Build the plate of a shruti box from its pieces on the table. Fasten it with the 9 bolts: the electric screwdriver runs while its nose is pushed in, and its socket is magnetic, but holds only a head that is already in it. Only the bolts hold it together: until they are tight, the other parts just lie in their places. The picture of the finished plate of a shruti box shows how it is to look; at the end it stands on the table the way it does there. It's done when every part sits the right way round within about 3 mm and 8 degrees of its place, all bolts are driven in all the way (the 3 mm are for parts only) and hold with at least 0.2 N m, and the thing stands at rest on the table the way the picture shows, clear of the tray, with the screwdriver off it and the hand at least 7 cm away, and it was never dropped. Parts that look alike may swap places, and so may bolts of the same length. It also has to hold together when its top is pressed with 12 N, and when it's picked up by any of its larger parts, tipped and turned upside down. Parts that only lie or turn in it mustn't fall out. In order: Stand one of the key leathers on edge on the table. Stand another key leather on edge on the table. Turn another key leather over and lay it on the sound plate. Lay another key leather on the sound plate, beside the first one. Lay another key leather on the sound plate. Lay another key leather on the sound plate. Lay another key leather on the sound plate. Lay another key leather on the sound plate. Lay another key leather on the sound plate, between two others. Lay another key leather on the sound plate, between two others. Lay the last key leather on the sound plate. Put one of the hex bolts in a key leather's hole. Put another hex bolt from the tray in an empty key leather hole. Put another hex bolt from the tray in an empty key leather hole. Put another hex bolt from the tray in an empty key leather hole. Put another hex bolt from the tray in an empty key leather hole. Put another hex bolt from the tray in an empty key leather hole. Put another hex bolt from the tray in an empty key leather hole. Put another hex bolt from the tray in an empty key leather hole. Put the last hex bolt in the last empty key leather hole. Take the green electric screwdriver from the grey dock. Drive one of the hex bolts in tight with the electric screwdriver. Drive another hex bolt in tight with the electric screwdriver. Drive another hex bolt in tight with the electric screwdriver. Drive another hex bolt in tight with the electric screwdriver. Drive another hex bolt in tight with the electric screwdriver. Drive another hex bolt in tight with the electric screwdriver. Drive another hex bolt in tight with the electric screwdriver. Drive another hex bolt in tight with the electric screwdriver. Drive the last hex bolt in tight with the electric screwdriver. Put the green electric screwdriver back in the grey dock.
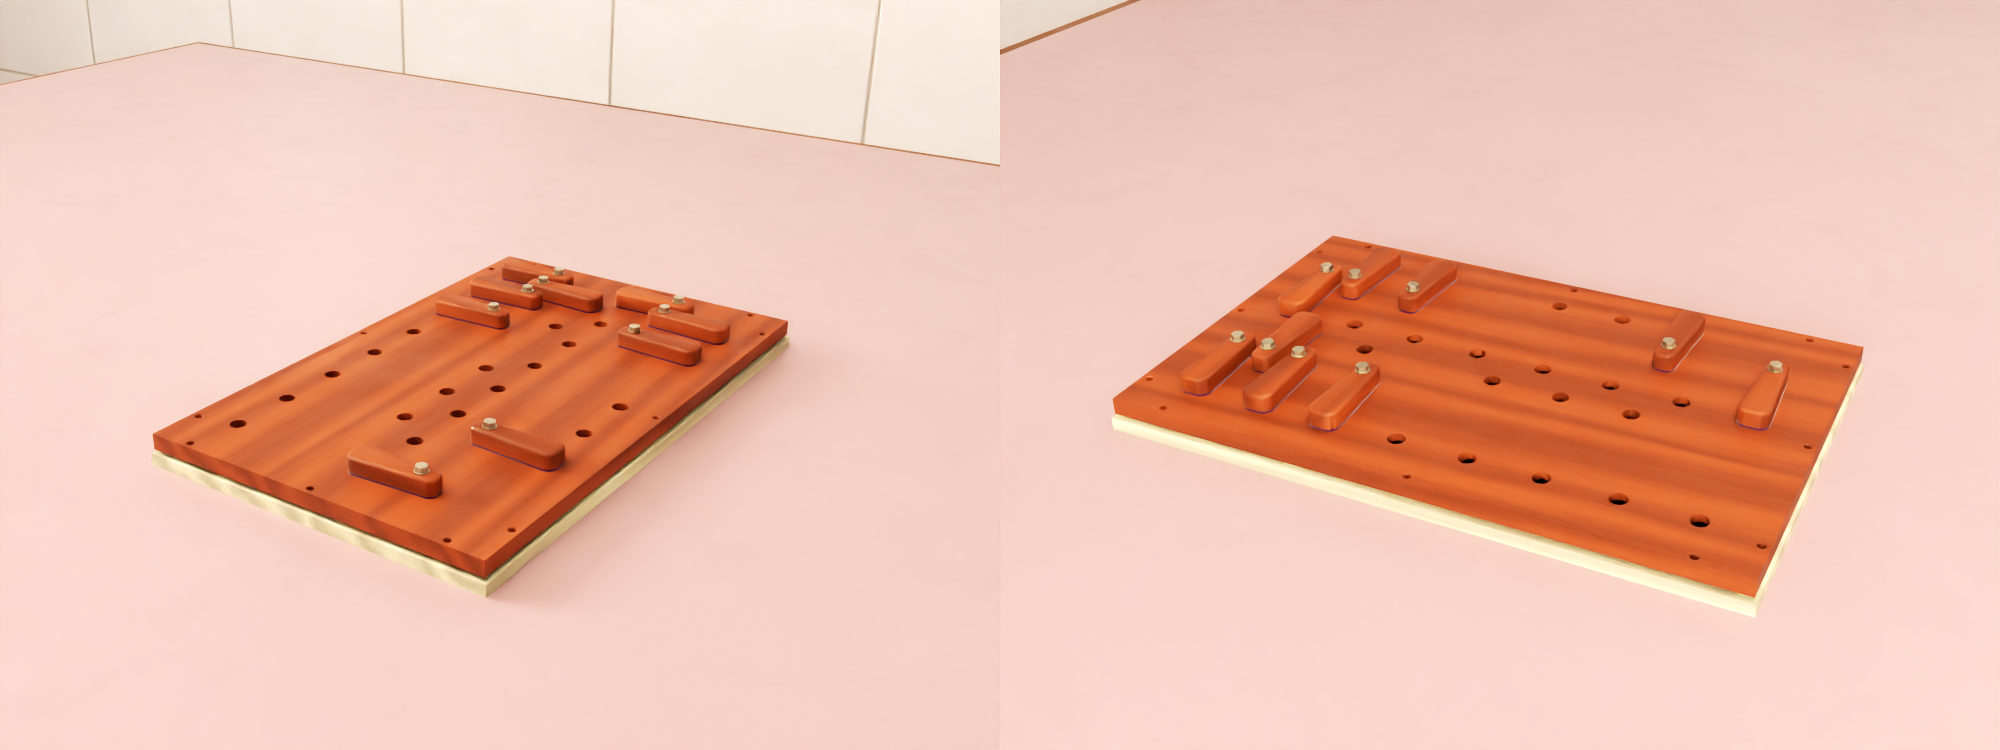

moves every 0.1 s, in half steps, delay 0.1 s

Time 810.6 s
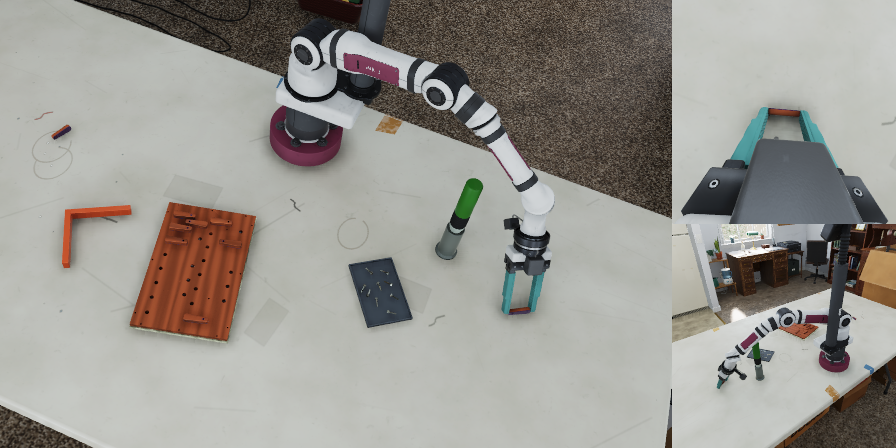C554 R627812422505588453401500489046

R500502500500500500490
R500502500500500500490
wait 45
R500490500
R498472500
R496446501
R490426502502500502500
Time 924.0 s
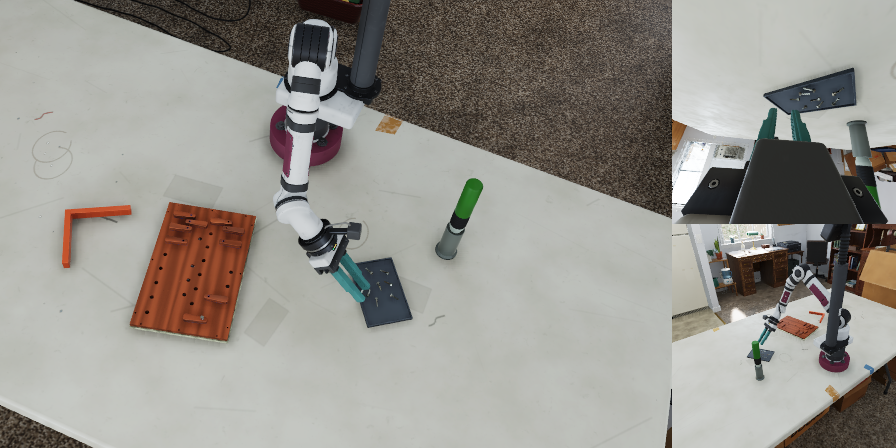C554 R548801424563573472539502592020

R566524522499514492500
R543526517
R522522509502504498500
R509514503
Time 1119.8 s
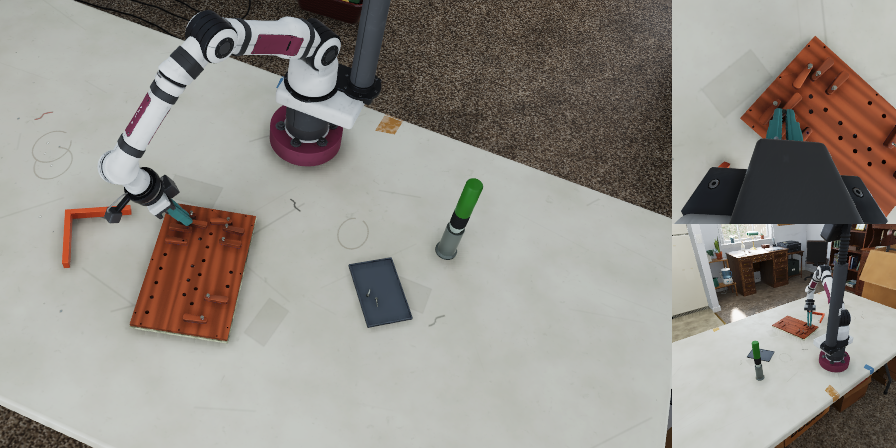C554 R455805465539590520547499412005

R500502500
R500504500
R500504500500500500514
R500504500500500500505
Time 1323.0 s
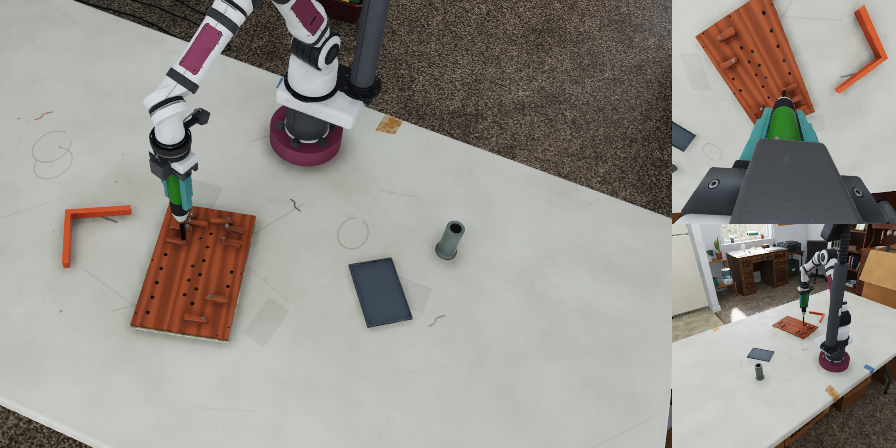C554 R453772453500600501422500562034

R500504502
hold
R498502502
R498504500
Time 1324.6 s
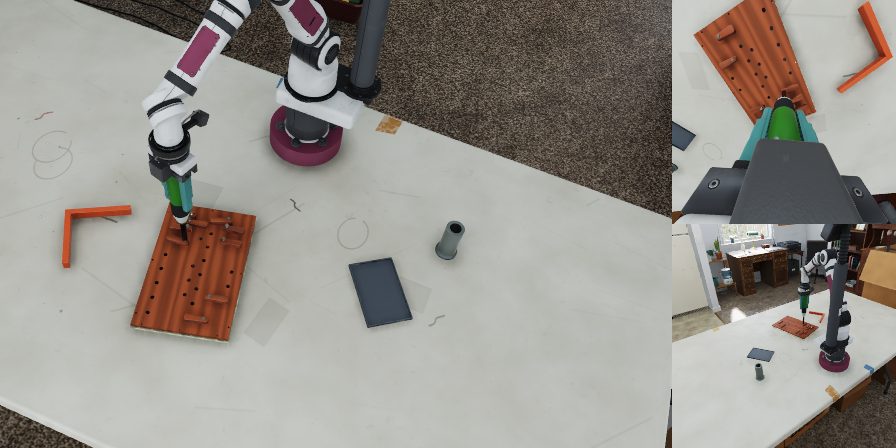C554 R453773453502600501422501562034

R496506501
hold
R498506500
R498506500
hold
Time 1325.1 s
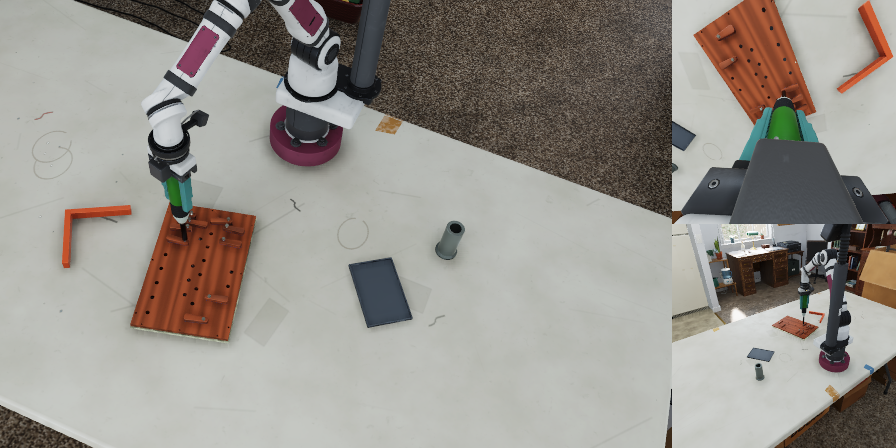C554 R453773453502600501422501562034

hold
hold
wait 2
R496506501
hold
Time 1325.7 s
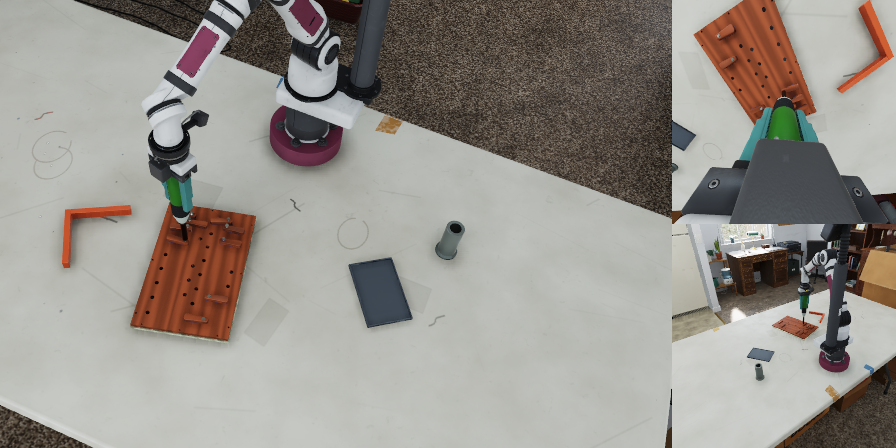C554 R453773453502600501422501562034

hold
hold
hold
hold
hold
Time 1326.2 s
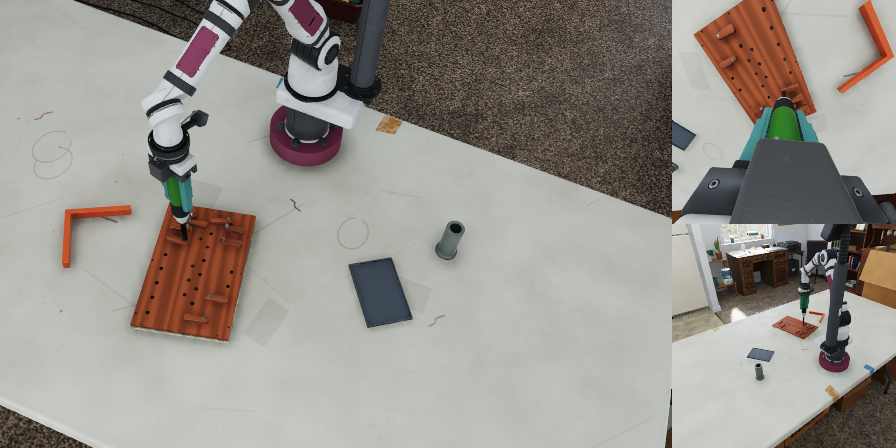C554 R453774453502600501422501562034

hold
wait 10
R498502500
R498498500
R498496500
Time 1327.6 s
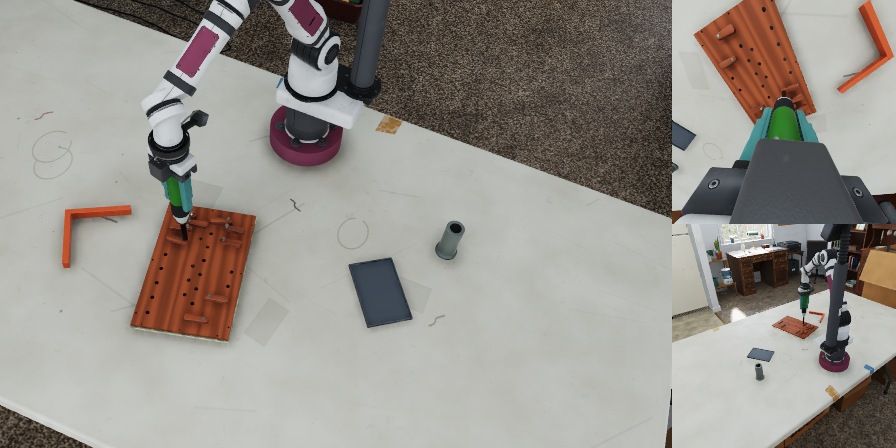C554 R453773453502600501422501562034

R496496501
R496496501
R498498500
hold
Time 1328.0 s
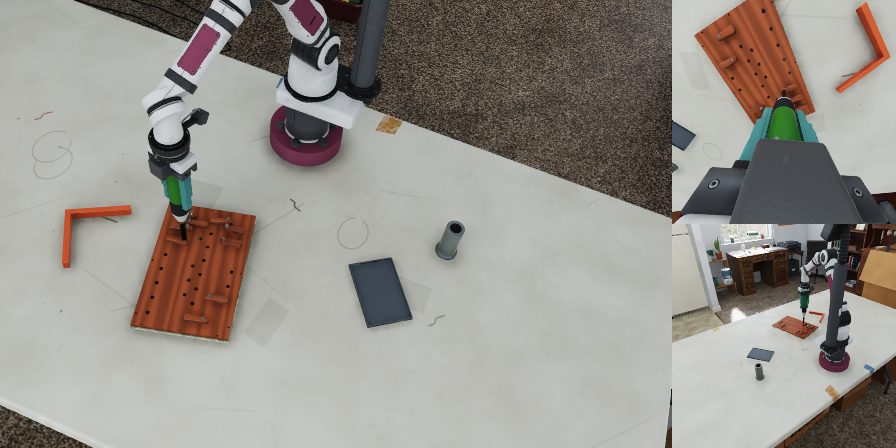C554 R452772454501600500422501562034

hold
hold
hold
hold
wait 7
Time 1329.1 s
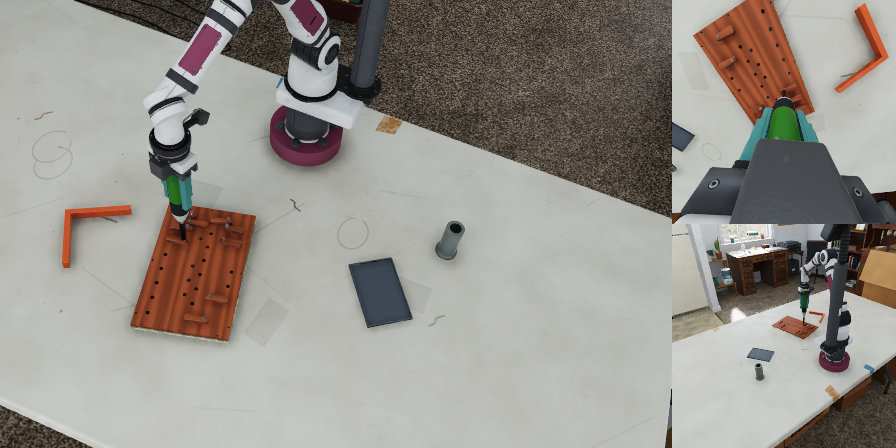C554 R453772454500600501422500562034

hold
hold
hold
hold
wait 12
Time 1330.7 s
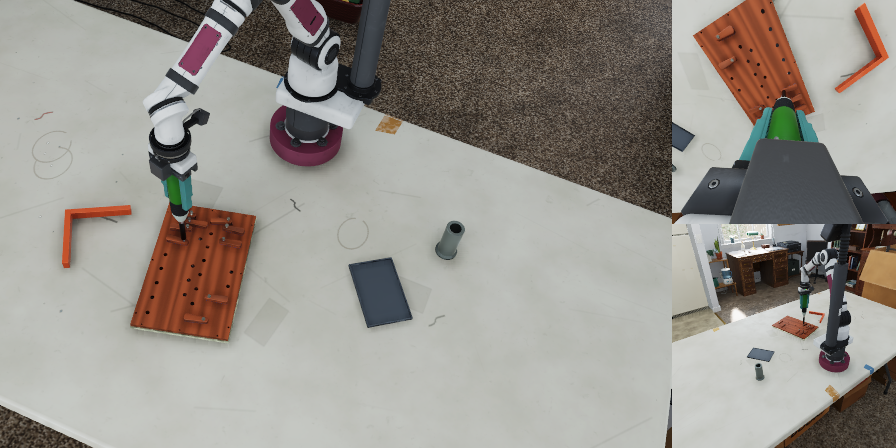C554 R453772454500600501422500562034

hold
hold
hold
hold
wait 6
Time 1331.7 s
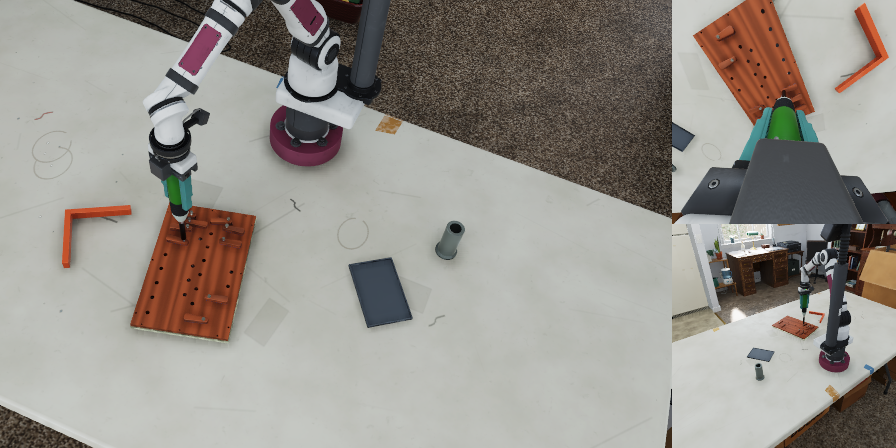C554 R453772454500600501422500562034

hold
hold
hold
hold
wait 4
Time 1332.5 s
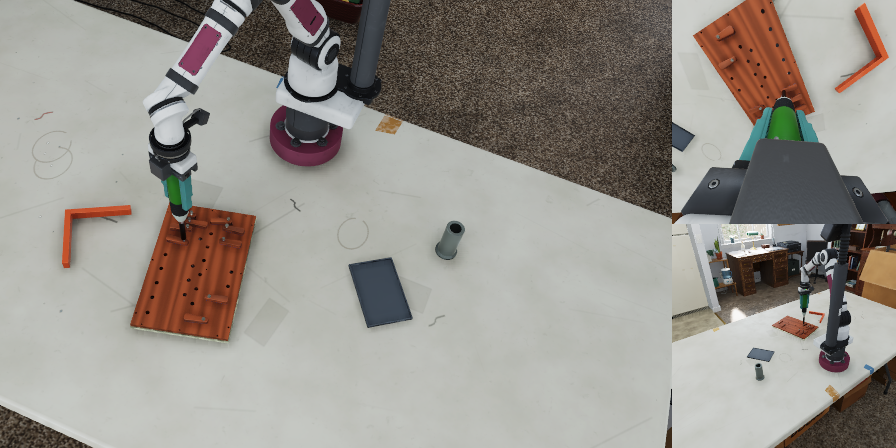C554 R453772454500600501422500562034

hold
hold
hold
hold
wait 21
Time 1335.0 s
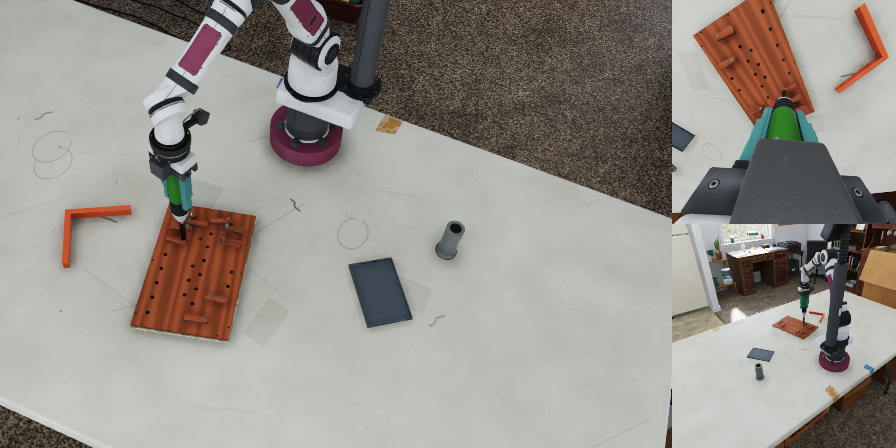C554 R453772454500600501422500562034

hold
hold
hold
hold
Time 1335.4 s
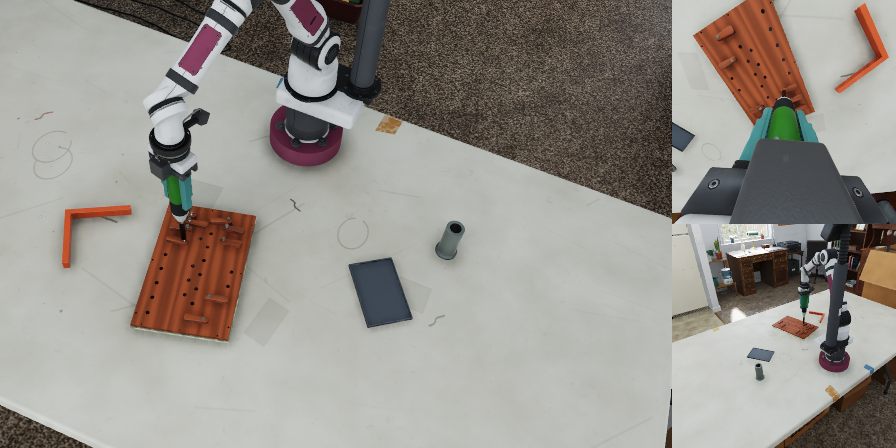C554 R453772454500600501422500562034

hold
hold
hold
hold
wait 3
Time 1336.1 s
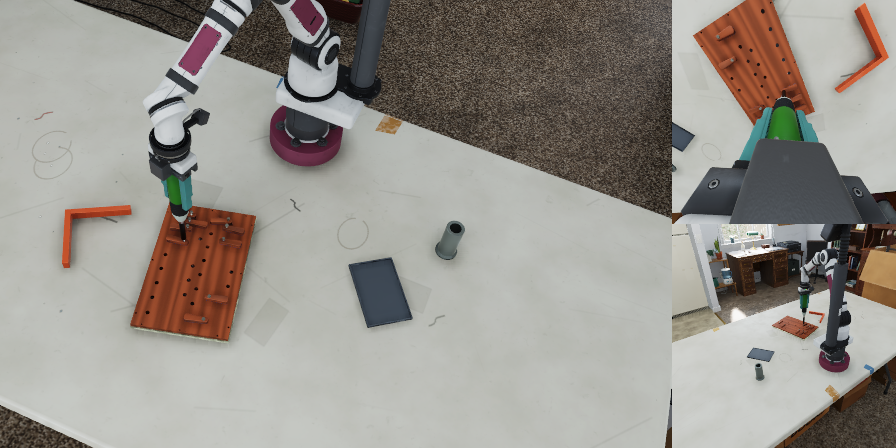C554 R453772454500600501422500562034

hold
hold
hold
hold
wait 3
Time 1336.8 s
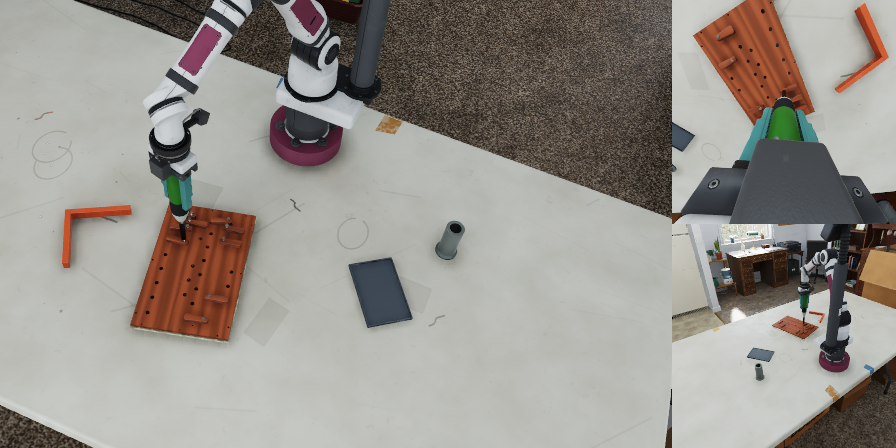C554 R453772454500600501422500562034

hold
hold
hold
hold
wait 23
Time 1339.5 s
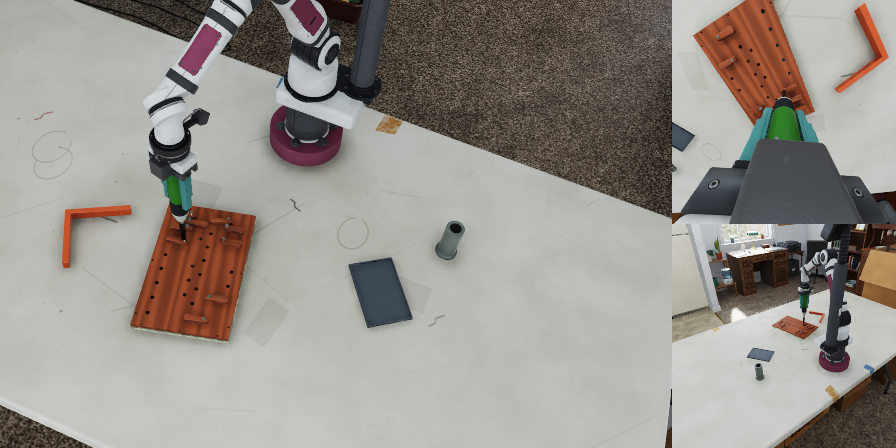C554 R453772454500600501422500562034

hold
hold
hold
hold
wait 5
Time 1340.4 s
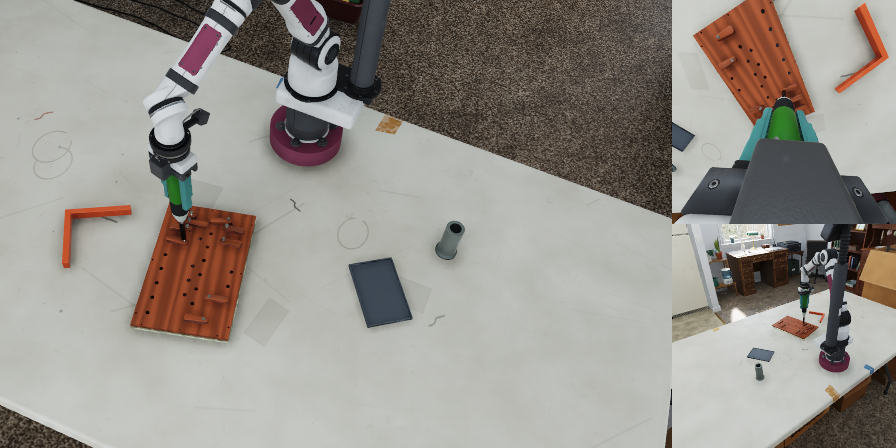C554 R453772454500600501422500562034

hold
hold
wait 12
R500496500
R500488500
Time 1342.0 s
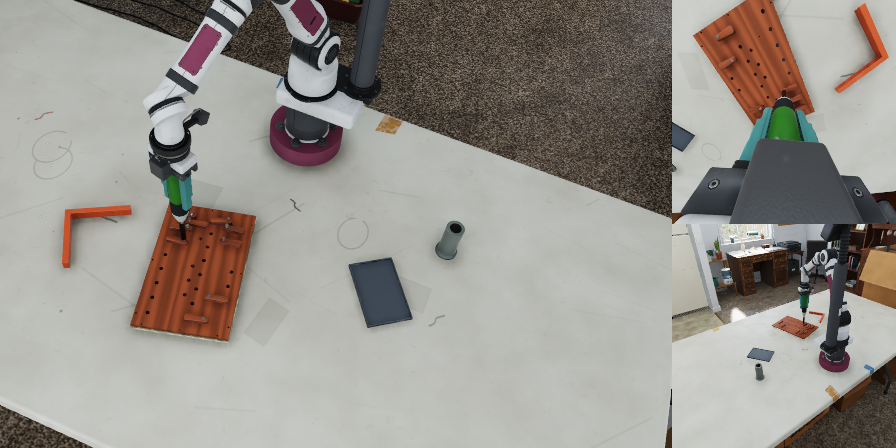C554 R453772454500600501422500562034

R495480505
R482480515
R471488523
R473500523
